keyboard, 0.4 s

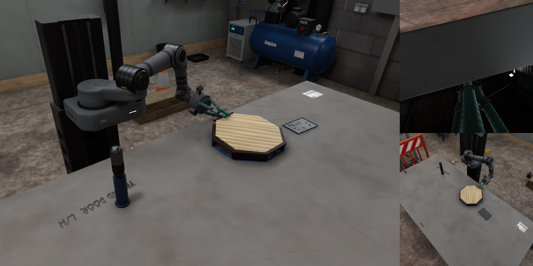R 144 656 1232, 69 5 -72, 61 49 62, 15. Base. Camera 715, 2 52 85, 100 -4 0

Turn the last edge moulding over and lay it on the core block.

> a1 f8 k1 l1 x3
